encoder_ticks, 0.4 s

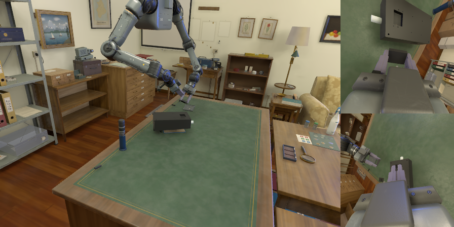R joints -27 31 2 108 -57 -12 40, 310 -199 329, 34 67 -66, 59 -70 -40, 5. L joints 16 34 -69 79 -40 -6 43, 252 59 188, -12 -63 -77, -82 -37 43, 46. Torso joints 778. Base. Camera 742 -1447 750, -34 85 -40, 92 39 5
1745,2396,2067,3272,1404,1907,2506,5,2234,2431,1264,2951,1595,1981,2535,46,778,0,0,2048

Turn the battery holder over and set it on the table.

1902,2394,1940,3055,1253,2207,2340,8,2181,2499,1346,2986,1620,2332,2471,36,778,0,0,2048
